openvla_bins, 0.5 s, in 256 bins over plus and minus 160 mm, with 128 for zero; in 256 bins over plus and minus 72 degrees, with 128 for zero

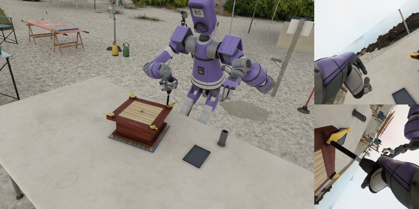R 43 -80 1134, -48 48 -73, 87 33 -36, 0, tips 12 51 117, 20 32 117, 6 40 71, -10 38 69. L 298 -9 960, -26 94 21, 49 -6 87, 3, tips 18 -34 106, 18 -60 108, 6 -44 74, -10 -40 66. Base. Camera 763, 7 -87 -49

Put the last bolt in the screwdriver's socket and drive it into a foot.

128 132 130 128 128 128 0 128 128 128 128 128 128 128 128 128 128 128 128 128 128 128 128 128 128 7 128 128 128 128 128 128 128 128 128 128 128 128 128 128 128
